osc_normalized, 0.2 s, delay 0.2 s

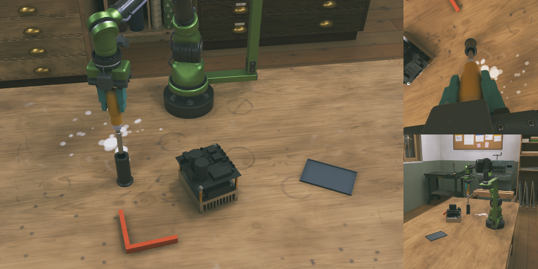R 341 -223 280, 0 0 -100, -26 -97 0, 34. Camera 1372 -139 1070, -74 10 -66, 13 99 0

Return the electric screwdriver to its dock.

[0.003, -0.005, -0.111, 0.000, 0.000, 0.000, 1.00]
